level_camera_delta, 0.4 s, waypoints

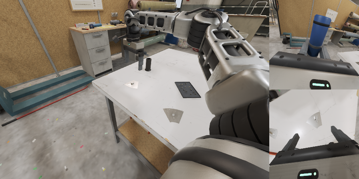R -7 248 543, 0 100 0, -60 0 80, 110. L -486 122 83, -44 1 90, 90 -1 44, 34. Base. Head -40 38. Camera 388, 0 62 79, 100 0 0

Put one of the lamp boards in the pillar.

R529500501500505500500 L509500522500505500466 B500500557 E503500
